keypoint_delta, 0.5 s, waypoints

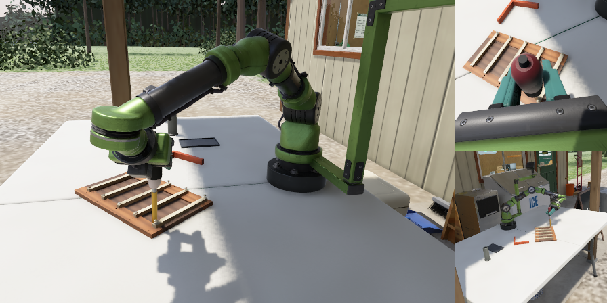R -136 228 590, 4 53 84, 100 2 -5, 35. Camera 382, 1 33 94, 100 -2 0

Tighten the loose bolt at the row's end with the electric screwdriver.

R500501500512502499492501500
